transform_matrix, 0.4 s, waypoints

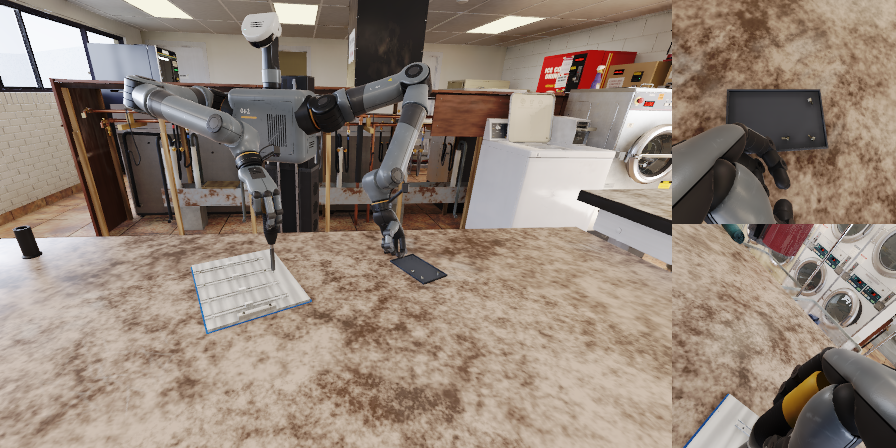R 495 188 954, 1 5 -100, 69 72 4, 27, tips 17 27 123, 26 70 125, 6 70 124, -14 42 56. L 348 495 827, 79 10 -61, 59 -40 70, 1, tips 18 -34 107, 25 -59 109, 6 -44 75, -13 -40 66. Base. Camera 1150 526 1245, -90 -23 -38, -26 97 2
right matrix: -0.721 0.692 0.011 0.495 0.692 0.720 0.048 0.188 0.025 0.042 -0.999 0.954; gripper: 0.027; thumb: 0.017 0.027 0.123; index: 0.026 0.070 0.125; middle: 0.006 0.070 0.124; ring: -0.014 0.042 0.056
left matrix: 0.171 0.590 0.789 0.348 0.913 -0.396 0.098 0.495 0.370 0.704 -0.606 0.827; gripper: 0.001; thumb: 0.018 -0.034 0.107; index: 0.025 -0.059 0.109; middle: 0.006 -0.044 0.075; ring: -0.013 -0.040 0.066
base: 0.000 0.000 0.000

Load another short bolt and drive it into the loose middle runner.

right matrix: -0.721 0.693 0.012 0.497 0.693 0.720 0.048 0.186 0.025 0.043 -0.999 0.943; gripper: 0.011; thumb: 0.021 0.060 0.110; index: 0.026 0.053 0.120; middle: 0.005 0.054 0.118; ring: -0.013 0.042 0.056
left matrix: 0.567 0.428 0.703 0.340 0.636 -0.771 -0.043 0.530 0.523 0.472 -0.710 0.823; ring: -0.013 -0.040 0.067
